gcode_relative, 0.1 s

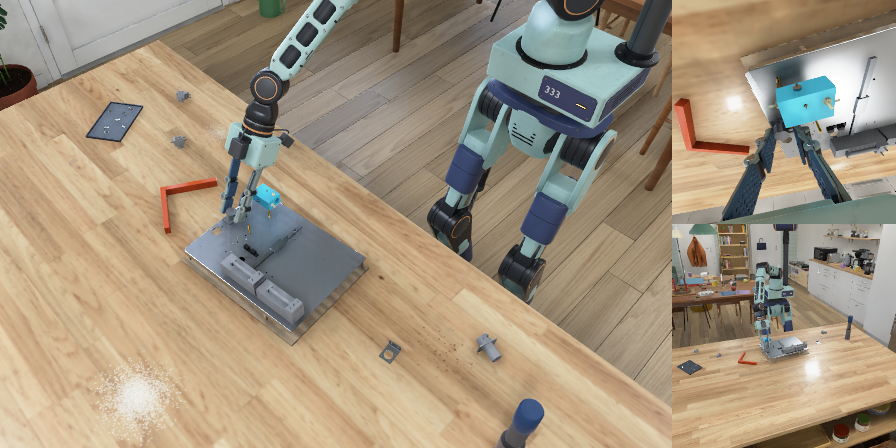R 691 -297 833, 49 4 -87, -10 100 -1, 31. Base. Camera 1126 473 1765, -45 -47 -75, -72 70 0

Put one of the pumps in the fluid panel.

G91 G1 X0.0 Y0.0 Z-1.3 A0.0 B0.0 C0.0 S17.7
